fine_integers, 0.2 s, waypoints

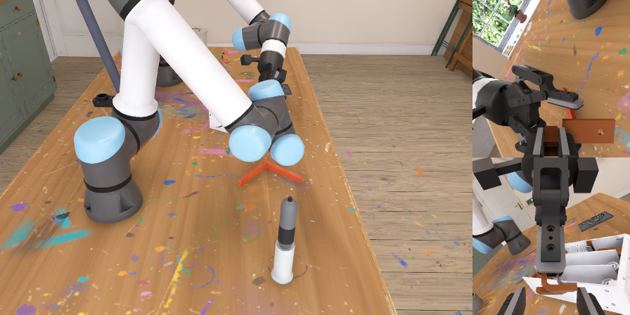R 443 -189 905, -23 95 -20, 87 11 -48, 50. L 460 -156 945, -22 -79 -57, -45 60 -66, 12. Camera 396 -1185 1437, -1 83 -56, 100 1 0
44252,-18929,90549,-14426,-10868,-5938,4992,45980,-15635,94517,4518,-24371,11618,1227

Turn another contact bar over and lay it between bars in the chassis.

44666,-20918,90964,-14471,-11042,-6035,4989,45871,-15540,94526,4544,-24430,11515,0
